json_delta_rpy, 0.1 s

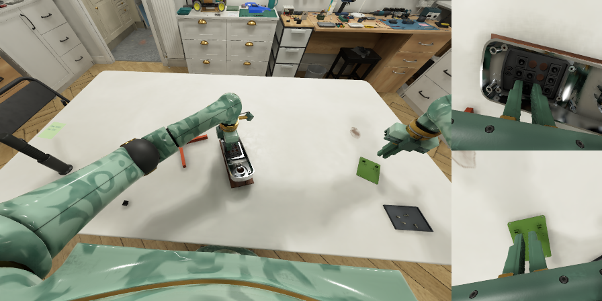R 515 -574 831, 0 1 -100, -49 -87 0, 8. L 538 21 795, 0 0 -100, -96 -29 0, 14. Base. Camera 158 5 1311, 57 4 -82, 7 -100 0

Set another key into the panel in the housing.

{"right": {"grip": 0.08}, "left": {"position": {"x": -0.3, "y": 0.4, "z": 1.2}, "grip": 0.09}}
